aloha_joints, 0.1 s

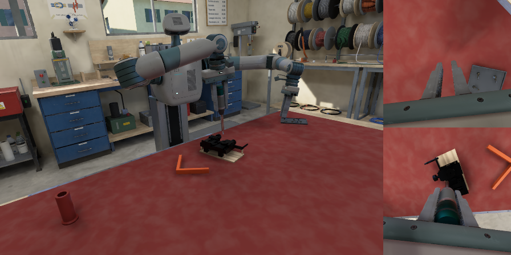R joints 97 31 -78 107 -77 97 -84, 545 -91 225, -4 11 -99, -29 -95 -9, 34. L joints 88 69 -91 107 -79 81 -91, 532 389 74, -5 -23 -97, -79 60 -10, 21. Torso joints 597. Base. Camera 1245 -705 481, -79 51 -35, 57 82 -7
[1.533, 1.204, -1.587, 1.862, -1.385, 1.417, -1.591, 0.16, 1.691, 0.542, -1.367, 1.874, -1.336, 1.693, -1.474, 0.26, 0.597, 0.000, 0.000, 0.000]

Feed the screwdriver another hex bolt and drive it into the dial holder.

[1.537, 1.281, -1.602, 1.916, -1.529, 1.484, -1.693, 0.19, 1.696, 0.558, -1.374, 1.931, -1.351, 1.747, -1.630, 0.00, 0.597, 0.000, 0.000, 0.000]
